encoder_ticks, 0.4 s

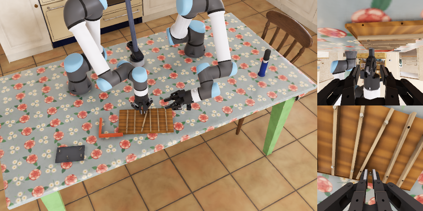R joints 18 13 125 138 90 -154, 456 -153 805, 0 0 -100, -15 -99 0, 10. L joints 10 32 105 104 26 54, 512 -17 853, -39 -84 -37, 90 -43 1, 48. Camera 1603 -565 2151, -62 28 -73, 42 91 -1
2251,2198,3468,3616,3074,299,10,2165,2416,3238,3237,2349,2667,48

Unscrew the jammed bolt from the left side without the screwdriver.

2252,2198,3470,3618,3075,299,10,2165,2416,3238,3235,2349,2666,48
